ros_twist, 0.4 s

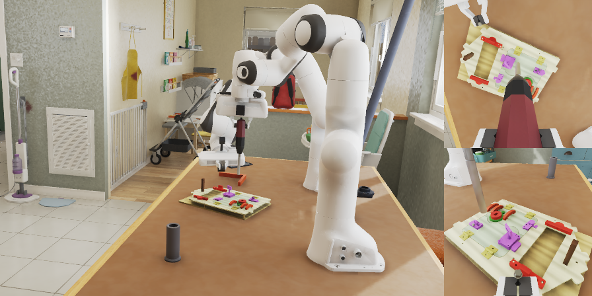R 481 -167 109, -24 93 -28, 97 24 -3, 2. L 400 -64 311, 0 0 -100, -100 0 0, 34. Camera 208 1623 590, 15 -96 -22, -99 -16 4

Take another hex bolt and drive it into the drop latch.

right_twist: {linear: {x: 0.067, y: -0.033, z: 0.035}, angular: {x: 0.30, y: 0.05, z: 0.19}}
right_gripper: {position: 0.000}
left_twist: {linear: {x: 0.158, y: -0.115, z: 0.084}, angular: {x: 0.00, y: 0.00, z: 0.00}}
left_gripper: {position: 0.000}
